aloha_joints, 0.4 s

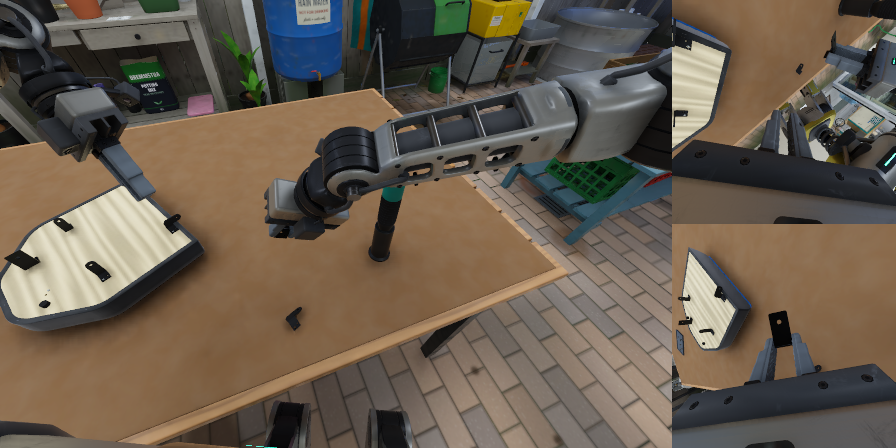R joints 94 13 -106 106 -108 44 86, 390 115 142, 18 53 -83, 32 -83 -46, 23. L joints 84 68 -78 89 -55 105 6, 378 307 233, -37 -49 -79, -24 -77 59, 12. Torso joints 383. Base. Head 4 50. Camera 117 5 492, 64 4 -77, 7 -100 0
[1.464, 1.187, -1.362, 1.550, -0.956, 1.831, 0.109, 0.10, 1.644, 0.233, -1.852, 1.856, -1.877, 0.764, 1.494, 0.21, 0.383, 0.000, 0.000, 0.000, 0.069, 0.874]

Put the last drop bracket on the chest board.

[1.422, 1.123, -1.378, 1.656, -0.745, 1.525, 0.254, 0.11, 1.643, 0.406, -1.865, 2.087, -2.238, 0.614, 1.356, 0.00, 0.381, 0.000, 0.000, 0.000, 0.067, 0.873]
